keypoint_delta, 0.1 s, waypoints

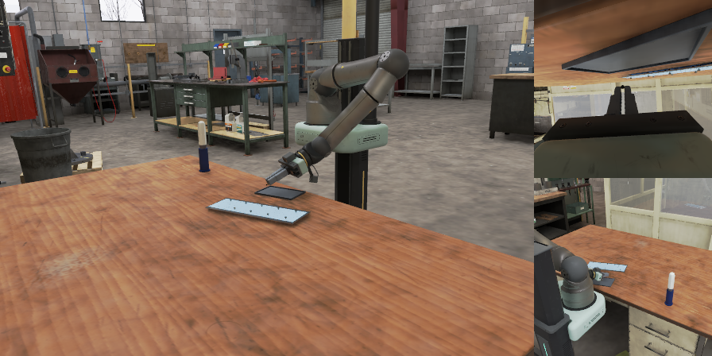R -2 400 1455, -82 41 -39, 43 1 -90, 5. Base. Camera 1209, -1 26 97, 100 3 0

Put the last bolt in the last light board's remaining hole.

R501482500497499504501499496 B500500500
